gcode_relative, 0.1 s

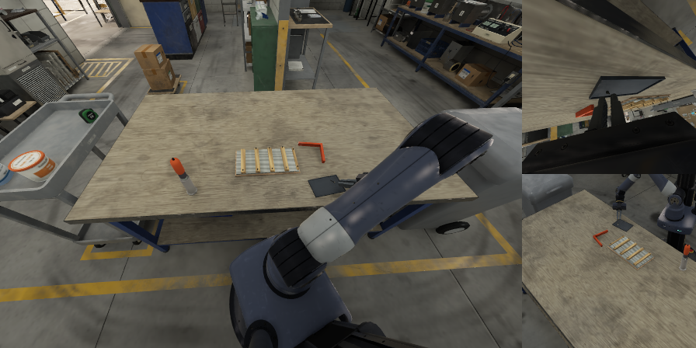R 256 -400 36, 71 28 -64, -37 93 0, 9. Base. Camera 7 120 688, 55 -25 -80, -42 -91 0

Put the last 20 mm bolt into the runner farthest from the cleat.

G91 G1 X3.9 Y1.1 Z-1.2 A0.0 B0.0 C0.0 S9.6
